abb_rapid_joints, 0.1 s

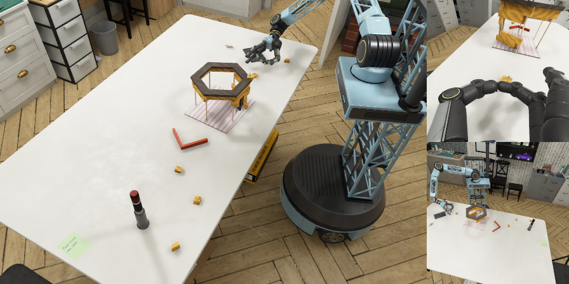R joints 86 72 42 93 8 69 -47, 503 -339 68, 24 88 -41, 97 -24 7, 0, tips 0 -13 158, 30 100 174, 0 9 161, -30 100 174. Torso joints 505. Base. Camera 581 1306 1154, 9 -67 -73, -99 -13 0
MoveAbsJ [86.4,72.4,42.1,93.4,7.9,69.3,-47.0], vmax, fine, tool0;
g_MoveTo 0.0;
Set_thumb [0.0,-13.2,158.1];
Set_index [30.3,100.3,173.7];
Set_middle [0.0,9.1,160.6];
Set_ring [-30.3,100.4,173.6];
Set_torso [505.1];
Set_base [0.0,0.0,0.0];

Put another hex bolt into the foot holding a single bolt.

MoveAbsJ [90.0,75.7,44.0,97.1,13.3,63.7,-47.9], vmax, fine, tool0;
Set_thumb [0.0,-9.5,156.0];
Set_middle [0.0,4.1,158.4];
Set_ring [-30.3,100.1,173.7];
